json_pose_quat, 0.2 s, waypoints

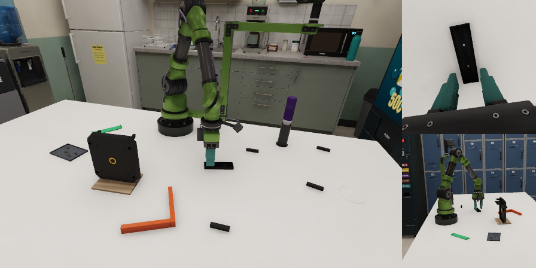R 249 225 35, 0 1 -100, 96 28 0, 40. Camera 877 353 468, -86 -22 -47, -26 96 3
{"arm": {"position": [0.249, 0.225, 0.035], "rotation": [0.002, -0.601, -0.799, -0.004], "gripper": 0.040}}

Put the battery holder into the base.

{"arm": {"position": [0.242, 0.248, 0.044], "rotation": [0.003, -0.598, -0.802, -0.005], "gripper": 0.036}}
